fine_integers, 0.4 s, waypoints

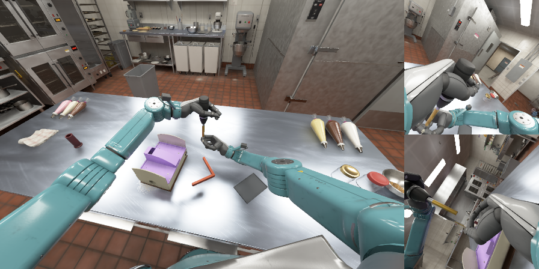R 535 -93 211, -21 91 36, 97 23 -1, 0, tips 19 40 106, 19 53 107, 7 44 65. L 504 -147 386, -61 -76 -21, -77 64 -6, 0, tips 15 -44 122, 21 -48 125, 5 -39 121. Base. Head -11 45. Camera 124 -15 681, 69 -14 -71, -19 -98 0
53498,-9275,21133,-8083,-9973,-11576,0,1860,4026,10578,1906,5292,10704,657,4441,6452,50414,-14733,38626,7395,-16841,6787,0,1492,-4399,12189,2131,-4772,12478,486,-3937,12104,0,0,0,-1942,7843

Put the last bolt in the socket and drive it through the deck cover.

53463,-9358,21200,-8217,-10351,-11556,0,1931,4307,10485,2013,4973,10444,654,4395,6495,50402,-14745,38684,7417,-16892,6772,0,2783,-7462,10409,1726,-1370,10073,521,-3344,11711,5,21,-1,-1946,7845
